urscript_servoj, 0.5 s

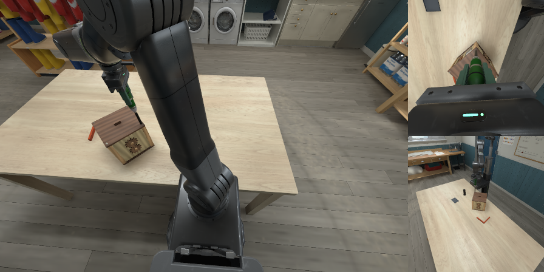R joints -56 22 83 0 75 -45, 362 338 344, 0 0 -100, -98 -21 0, 30. Torso joints 470. Base. Camera -97 6 742, 59 4 -80, 7 -100 0
servoj([-0.9850, 0.3811, 1.4495, -0.0027, 1.3121, -0.7940])
rq_move(186)
set_torso([0.470])
set_base([0.000, 0.000, 0.0000])

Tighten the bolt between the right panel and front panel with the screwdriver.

servoj([-0.9860, 0.3842, 1.4604, -0.0013, 1.2987, -0.7936])
rq_move(223)
